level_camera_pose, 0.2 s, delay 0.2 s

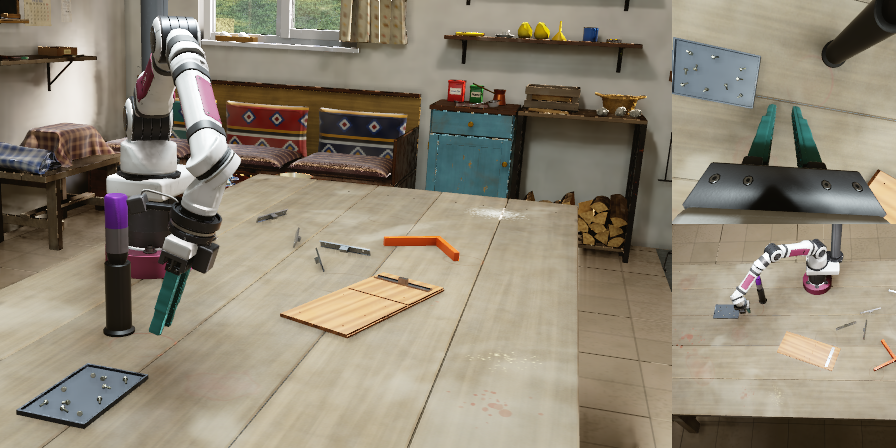R -227 419 1053, -30 95 7, 20 -1 98, 23. Camera 1242, 1 25 97, 100 -4 0
R443605513470595507520499598023

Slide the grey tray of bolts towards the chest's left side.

R432610502467594510529500596023
